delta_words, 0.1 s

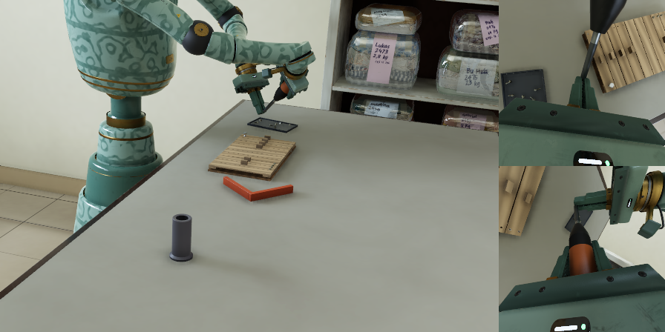R 144 467 1980, -8 65 76, -50 -68 53, 37. L 71 555 2045, 39 82 -42, -73 0 -68, 3. Base. Camera 643, 2 34 94, 100 -6 0

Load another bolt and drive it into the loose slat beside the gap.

R left 1 down 1 away 1 tipaway 0 close 37 L right 3 up 4 near 3 tipnear 5 tipright 5 open 3
